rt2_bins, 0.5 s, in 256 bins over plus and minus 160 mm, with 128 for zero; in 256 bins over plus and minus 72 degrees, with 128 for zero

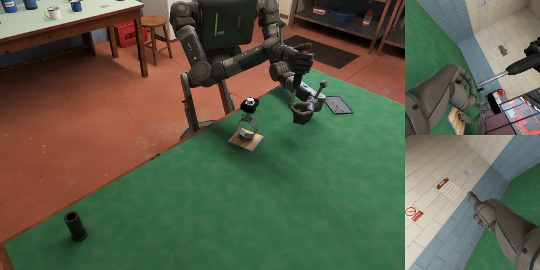R 644 112 376, 69 71 9, 70 -70 12, 0, tips 65 95 80, 22 47 75, 5 43 73, -11 42 72, -29 50 75. L 609 60 149, -10 -97 24, -99 11 2, 0, tips 18 -40 106, 19 -53 108, 7 -44 68, -10 -41 61, -21 -41 55. Base. Camera 1429 -578 835, -73 24 -64, 31 95 0

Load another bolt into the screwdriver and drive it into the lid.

0 127 129 126 128 128 128 255 128 128 128 128 128 128 128 128 128 128 128 128 128 128 128 128 128 128 128 128 128 255 128 128 128 128 128 128 128 128 128 128 128 128 128 128 128 128 128 128
